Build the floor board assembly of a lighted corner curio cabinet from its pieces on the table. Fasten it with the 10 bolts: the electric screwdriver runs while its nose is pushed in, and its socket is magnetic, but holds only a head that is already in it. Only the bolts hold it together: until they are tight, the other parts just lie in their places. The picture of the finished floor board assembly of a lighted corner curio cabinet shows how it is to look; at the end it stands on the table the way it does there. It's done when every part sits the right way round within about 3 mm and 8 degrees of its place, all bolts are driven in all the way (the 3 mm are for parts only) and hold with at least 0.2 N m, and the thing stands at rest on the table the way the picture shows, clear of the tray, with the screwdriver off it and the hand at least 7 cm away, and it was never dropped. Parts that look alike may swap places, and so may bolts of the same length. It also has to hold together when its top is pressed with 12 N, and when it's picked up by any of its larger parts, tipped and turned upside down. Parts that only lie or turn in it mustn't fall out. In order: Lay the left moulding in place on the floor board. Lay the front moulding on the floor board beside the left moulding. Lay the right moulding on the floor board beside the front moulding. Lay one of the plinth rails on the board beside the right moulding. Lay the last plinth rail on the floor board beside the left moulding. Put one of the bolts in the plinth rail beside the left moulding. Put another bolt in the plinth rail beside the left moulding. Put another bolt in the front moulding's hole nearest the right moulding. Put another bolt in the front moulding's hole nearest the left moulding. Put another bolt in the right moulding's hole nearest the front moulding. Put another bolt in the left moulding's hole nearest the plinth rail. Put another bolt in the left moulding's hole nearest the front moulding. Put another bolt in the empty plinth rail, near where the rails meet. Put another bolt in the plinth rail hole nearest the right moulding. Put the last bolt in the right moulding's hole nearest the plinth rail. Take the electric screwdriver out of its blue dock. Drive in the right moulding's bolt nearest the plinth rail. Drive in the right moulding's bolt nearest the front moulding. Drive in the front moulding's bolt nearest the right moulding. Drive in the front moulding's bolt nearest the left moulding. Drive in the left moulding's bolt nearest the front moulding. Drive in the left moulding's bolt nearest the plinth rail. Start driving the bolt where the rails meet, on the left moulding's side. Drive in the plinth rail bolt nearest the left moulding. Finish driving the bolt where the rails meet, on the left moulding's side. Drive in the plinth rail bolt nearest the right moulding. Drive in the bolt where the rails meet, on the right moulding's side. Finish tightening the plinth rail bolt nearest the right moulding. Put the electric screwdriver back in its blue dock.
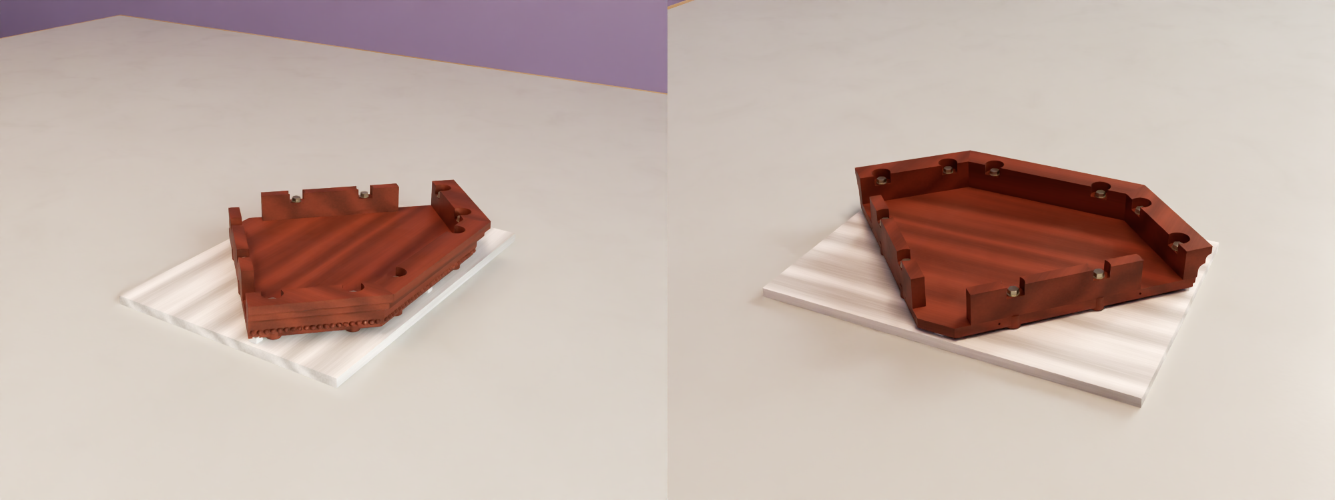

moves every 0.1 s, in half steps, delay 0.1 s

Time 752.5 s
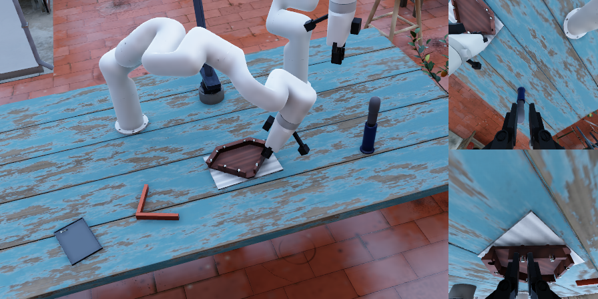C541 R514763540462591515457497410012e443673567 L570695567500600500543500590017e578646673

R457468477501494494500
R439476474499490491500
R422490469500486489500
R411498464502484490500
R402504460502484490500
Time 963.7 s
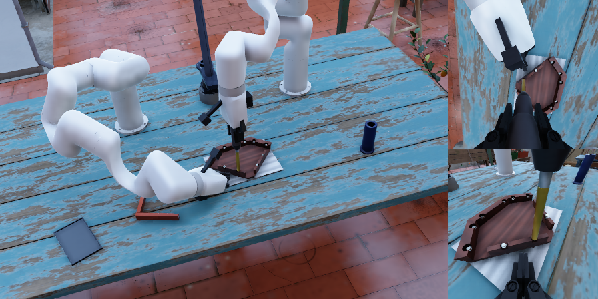C541 R479770521556552565576500435000e364694535 L490731526501600498457502590033e537642619

hold
hold
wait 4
L501512503
hold
hold
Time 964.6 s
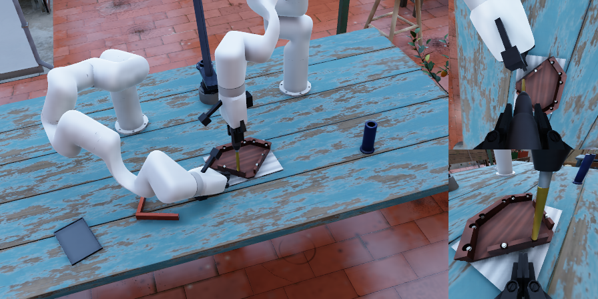C541 R479770521556552565576500435000e364694535 L490731526501600498457502590033e537642619

L500512504
hold
L501514503
hold
hold
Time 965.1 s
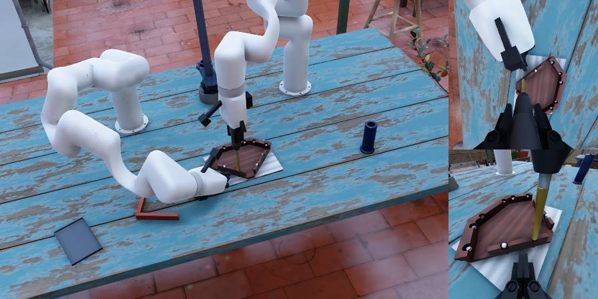C541 R479770521556552565576500435000e364694535 L490731526501600498457502590033e537642619

hold
hold
hold
hold
hold
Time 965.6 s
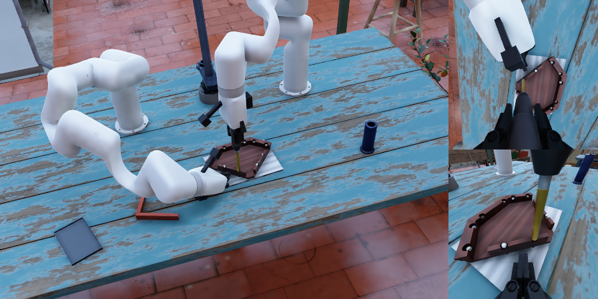C541 R479770521556552565576500435000e364694535 L490731526501600499457502590033e537642618

hold
hold
hold
L501508503
L501506503
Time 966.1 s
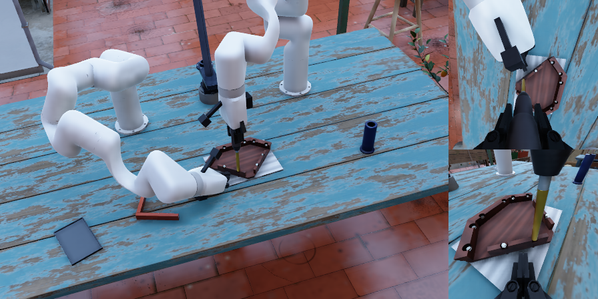C541 R479770521556552565576500435000e364694535 L490731526501600499457502590033e537642618

L499502502
L498496499
L498490499
L498480499
L496474498
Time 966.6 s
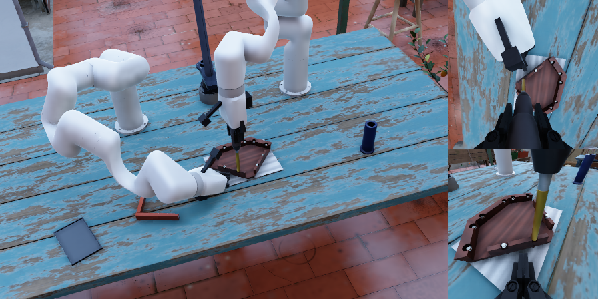C541 R479770521556552565576500435000e364694535 L490731526501600499457501590033e536642618

L494476499
L486488507
L466494514
L449496517500502500500
L448506519
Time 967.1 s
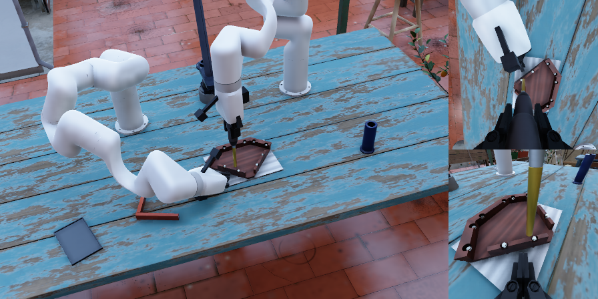C541 R479770521556552565576500435000e364694535 L486726527501600499457501590033e536642619

L460508513
L473504508
L488500503
hold
hold
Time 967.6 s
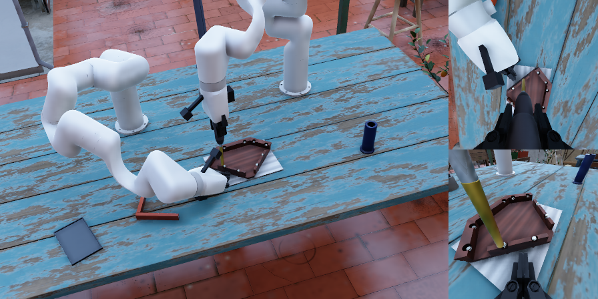C541 R479770521556552565576500435000e365694535 L477728530501600499457501590033e533643618

hold
hold
hold
hold
hold
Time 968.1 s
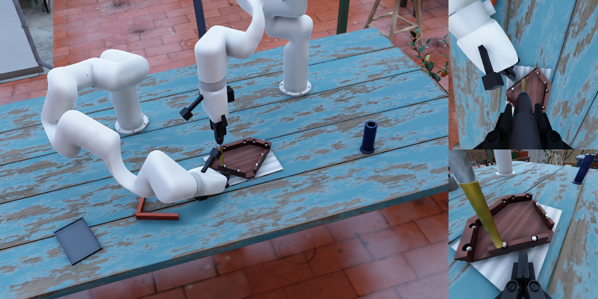C541 R479770521556552565576500435000e364694535 L477728530501600500457501590033e533643618

hold
hold
hold
hold
hold
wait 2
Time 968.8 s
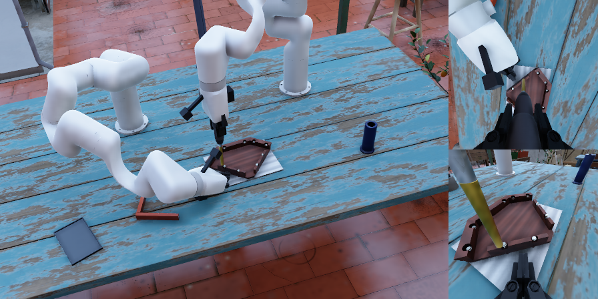C541 R479770521556552565576500435000e364694535 L477728530501600500457501590033e533643618

hold
hold
hold
hold
hold
hold
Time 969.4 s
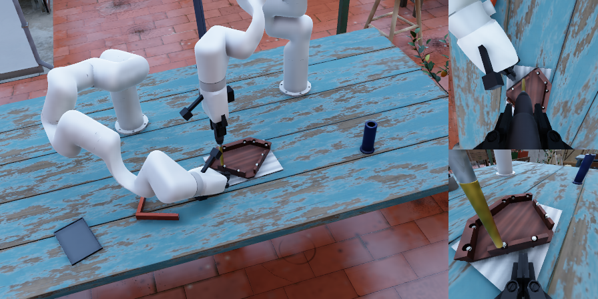C541 R479770521556552565576500435000e364694535 L477728530501600500457501590033e533643618

hold
hold
hold
hold
hold
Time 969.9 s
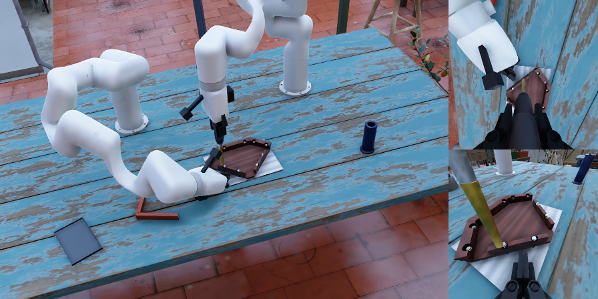C541 R479770521556552565576500435000e364694535 L477728530501600500457501590033e533643618

hold
hold
hold
hold
hold
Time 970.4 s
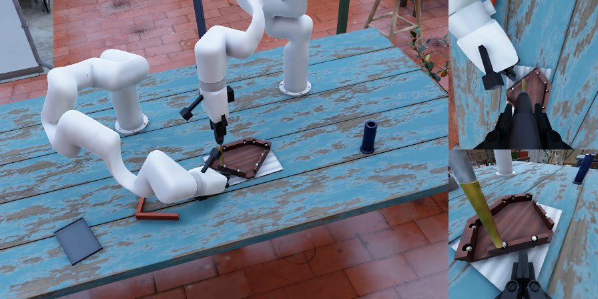C541 R479770521556552565576500435000e364694535 L477728530501600500457501590033e533643618

hold
hold
hold
hold
hold
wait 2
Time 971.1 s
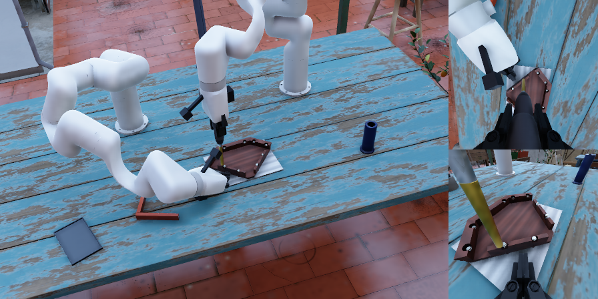C541 R479770521556552565576500435000e364694535 L477728530501600500457501590033e533643618

hold
hold
hold
hold
hold
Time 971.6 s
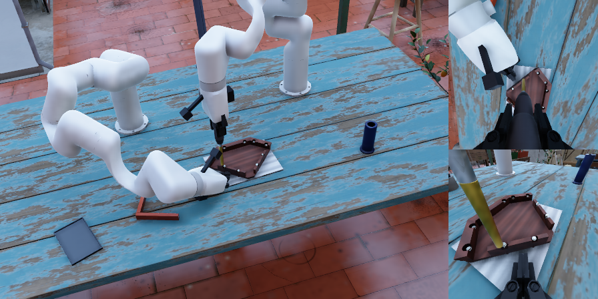C541 R479770521556552565576500435000e364694535 L477728530501600500457501590033e533643618

hold
hold
hold
hold
hold
hold
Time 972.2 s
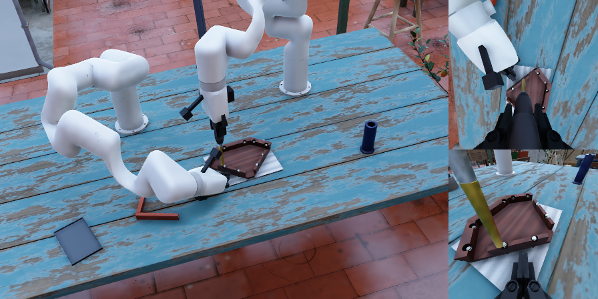C541 R479770521556552565576500435000e364694535 L477728530501600500457501590033e533643618

hold
hold
hold
hold
hold
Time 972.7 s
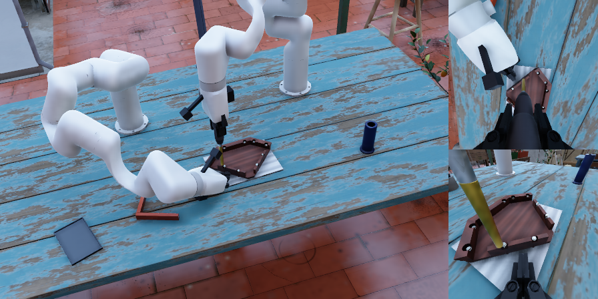C541 R479770521556552565576500435000e364694535 L477728530501600500457501590033e533643618

hold
hold
hold
hold
L502500501
L506502502
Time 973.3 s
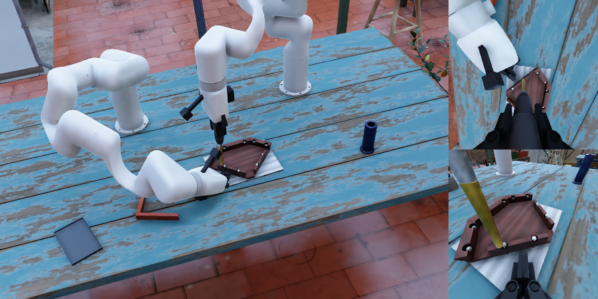C541 R479770521556552565576500435000e364694535 L477728530501600500457501590033e533643618

L507504503
L506506501
L504506502
hold
hold
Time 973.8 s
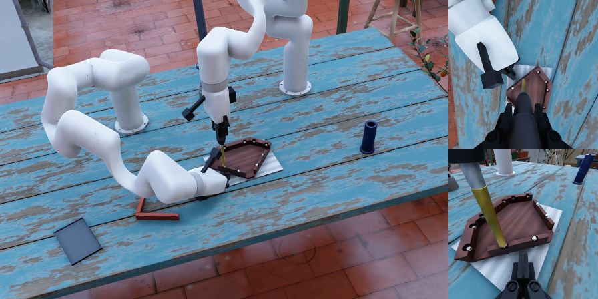C541 R479770521556552565576500435000e364694535 L478729531501600500457501590033e534643618

L500498500
hold
L500500500
hold
hold
hold
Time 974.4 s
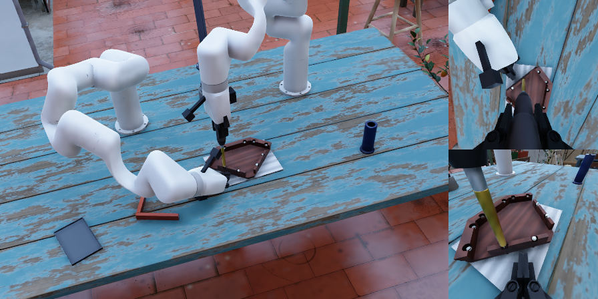C541 R479770521556552565576500435000e364694535 L478730531501600500457501590033e534643618

hold
hold
L501496498
L501498498
hold
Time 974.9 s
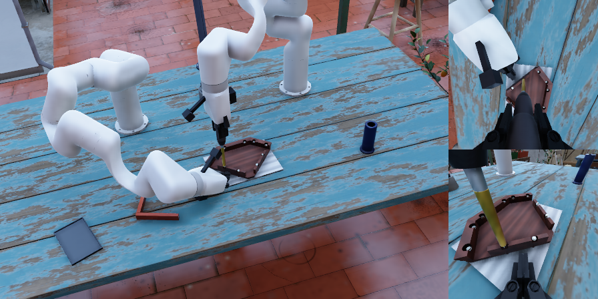C541 R479770521556552565576500435000e364694535 L478729531501600500457501591033e534643618

L502502501
hold
hold
hold
hold
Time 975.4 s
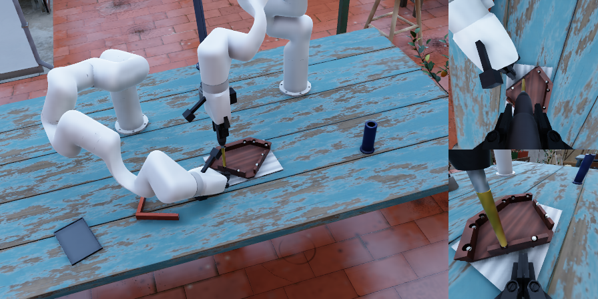C541 R479770521556552565576500435000e364694535 L478730531501600500457501590033e534643618

hold
hold
hold
hold
hold
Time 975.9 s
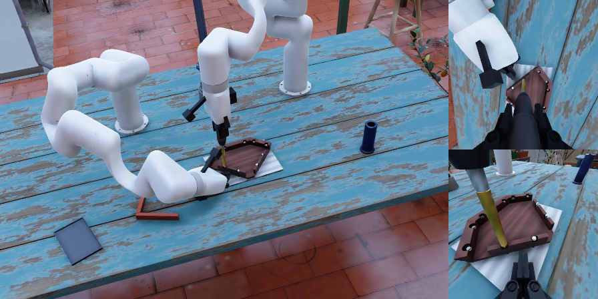C541 R479770521556552565576500435000e364694535 L478730531501600500457501590033e534643618

L500500500
L500502500
L501504503
L501506503
L503510503
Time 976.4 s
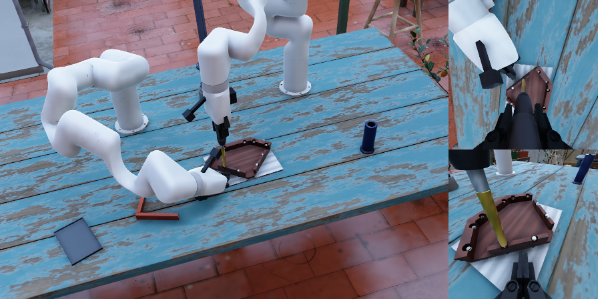C541 R479770521556552565576500435000e364694535 L478730531501600500457501590033e534643618

L502512501
L502514501
L502512501
hold
L501510503
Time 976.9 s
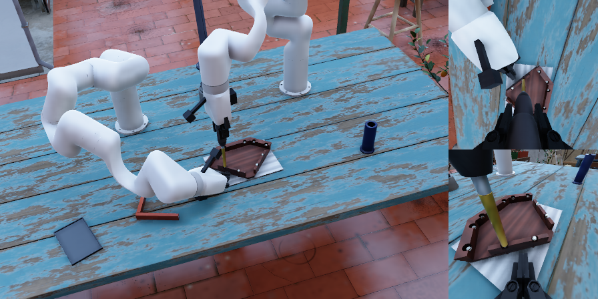C541 R479770521556552565576500435000e364694535 L479731531501600499457501590033e534643618

hold
hold
hold
hold
hold
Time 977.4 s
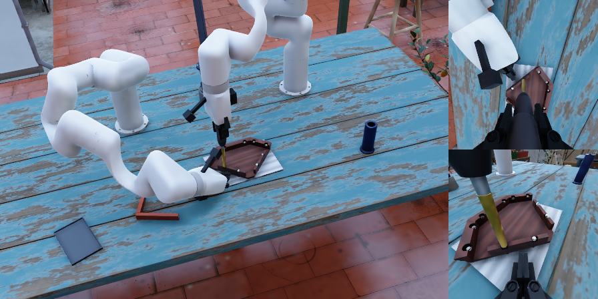C541 R479770521556552565576500435000e364694535 L478731531501600499457501590033e534642619

hold
hold
hold
hold
L503512503
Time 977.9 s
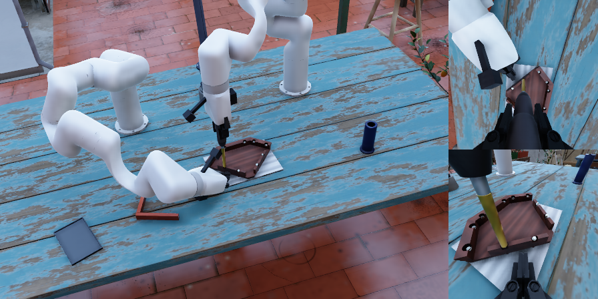C541 R479770521556552565576500435000e364694535 L478731531501600499457501590033e534642619

hold
hold
L501512503
hold
hold
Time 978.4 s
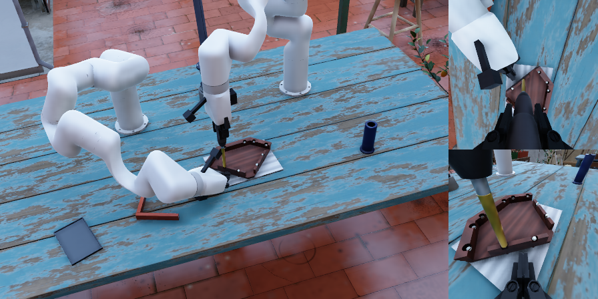C541 R479770521556552565576500435000e364694535 L478731531501600499457501590033e534642619

L503512503
hold
hold
hold
hold
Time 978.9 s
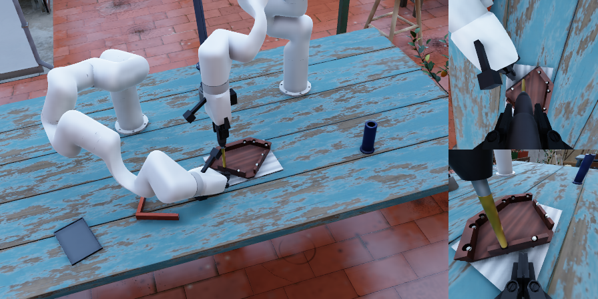C541 R479770521556552565576500435000e364694535 L479731531501600499457501590033e534642618

hold
L503512503
hold
hold
L501512503
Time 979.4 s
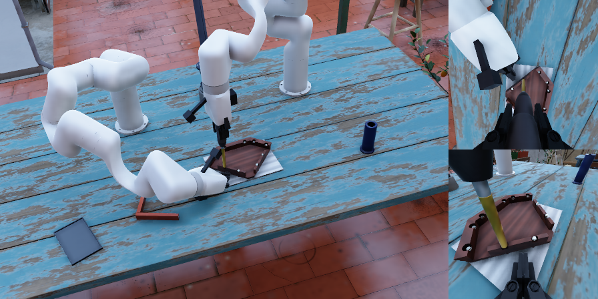C541 R479770521556552565576500435000e364694535 L479731531500600499457501590033e534642619

hold
hold
L503512503
hold
hold
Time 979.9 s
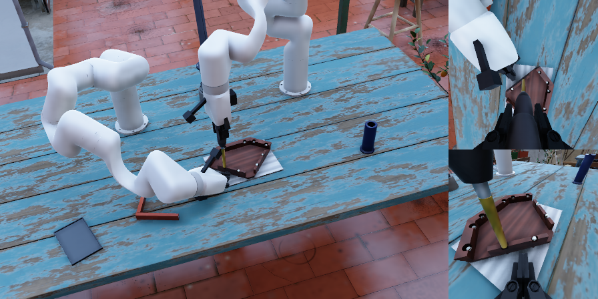C541 R479770521556552565576500435000e364694535 L478731531501600499457501590033e534643618

hold
hold
L501512503
hold
hold
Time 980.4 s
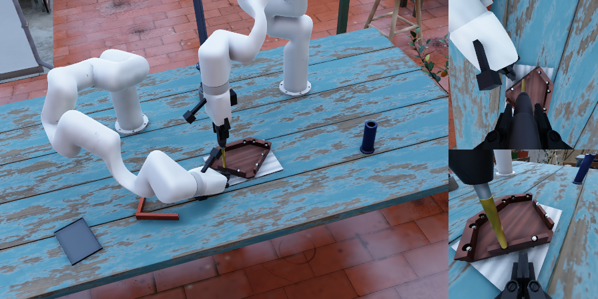C541 R479770521556552565576500435000e364694535 L478732531501600499457501590033e534643618

L503512503
hold
hold
hold
hold
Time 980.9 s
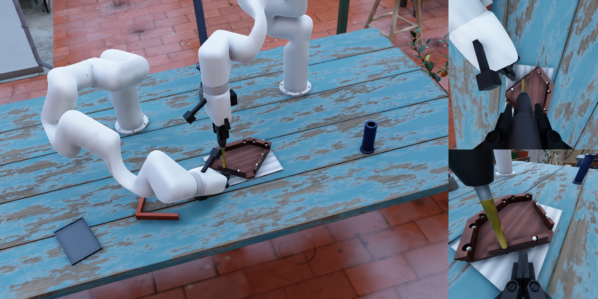C541 R479770521556552565576500435000e364694535 L479732531501600499457501590033e534643618

L501512503
hold
hold
L503512503
hold
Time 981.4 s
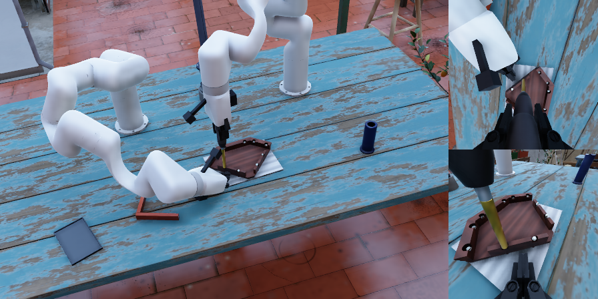C541 R479770521556552565576500435000e364694535 L478732531501600499457501590033e534643618

hold
hold
hold
L501512503
hold
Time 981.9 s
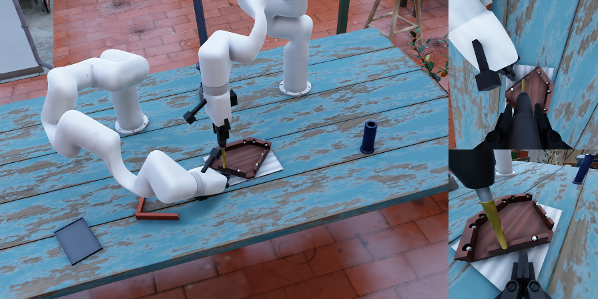C541 R479770521556552565576500435000e364694535 L479732531500600499457501590033e534643618

hold
L503512503
hold
hold
hold
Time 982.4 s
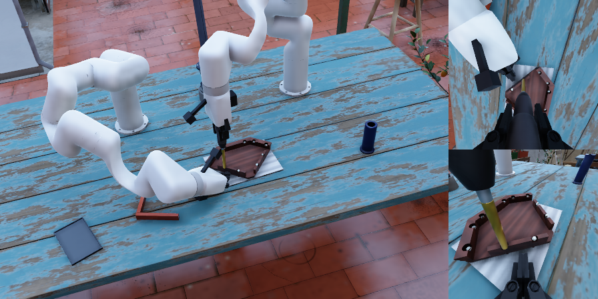C541 R479770521556552565576500435000e364694535 L479732531500600499457501590033e534643618

hold
L501512503
hold
L501512503
hold
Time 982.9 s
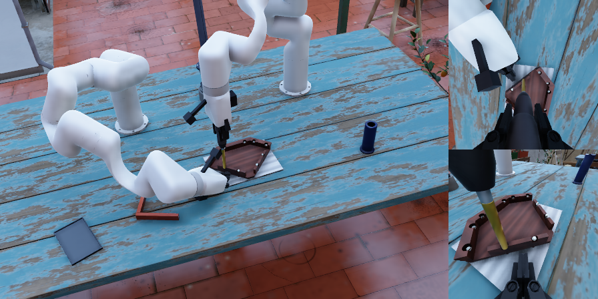C541 R479770521556552565576500435000e364694535 L479732531501600499457501590033e534643618

hold
L503512503
hold
hold
hold
hold
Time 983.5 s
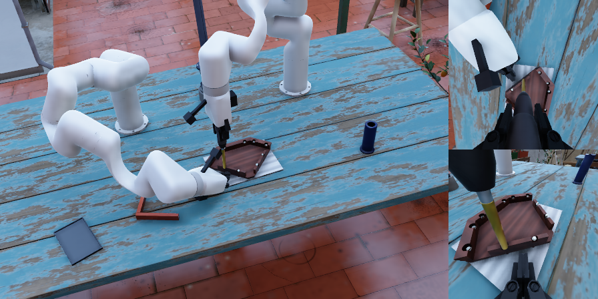C541 R479770521556552565576500435000e364694535 L479733531501600499457501590033e534643618

hold
hold
hold
hold
hold
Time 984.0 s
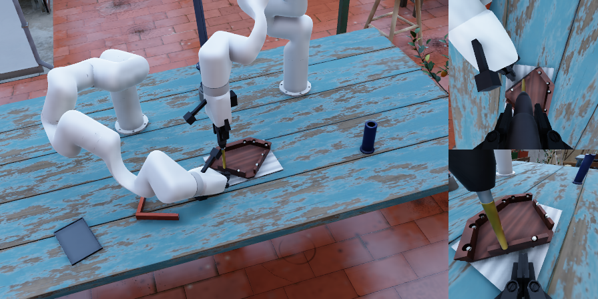C541 R479770521556552565576500435000e364694535 L479733531501600499457501590033e534643618

hold
hold
hold
hold
hold
L502508501
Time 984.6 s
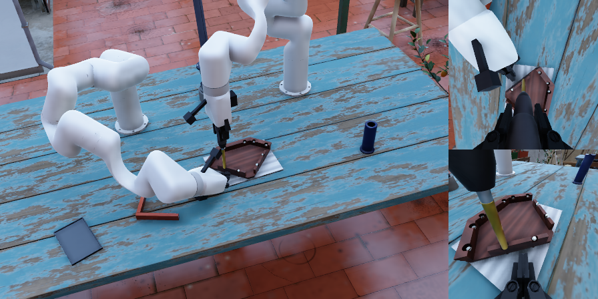C541 R479770521556552565576500435000e364694535 L479733531501600499457501590033e534643618

L500502500
L500496500
L500488500
L501480498
L499472497
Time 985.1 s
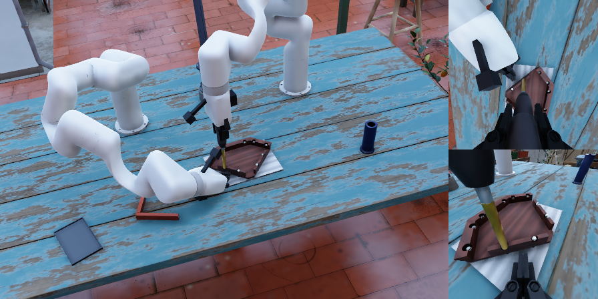C541 R479770521556552565576500435000e364694535 L479732531501600499457501590033e534643618

L499470497
L507484494
L519490486
L536496476
L547502472
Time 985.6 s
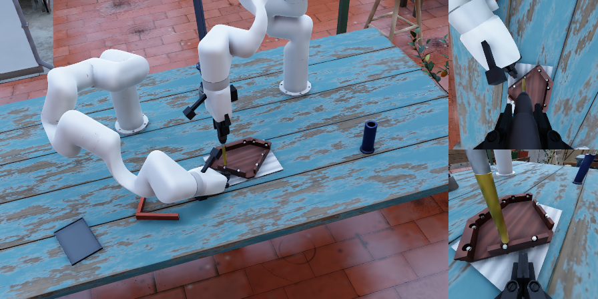C541 R479770521556552565576500435000e364694535 L479727530501600499458501591033e534642618

L538504477
L522504485
L507502494
hold
hold
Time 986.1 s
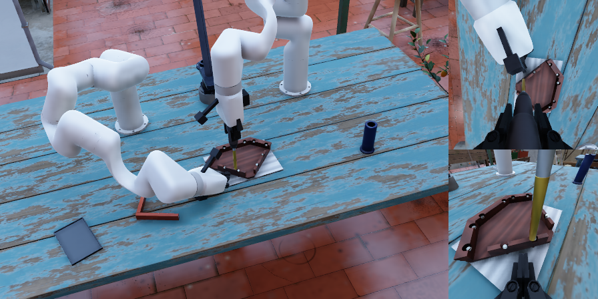C541 R479770521556552565576500435000e364694535 L488728525501600500458501591033e536643617

hold
hold
hold
hold
hold
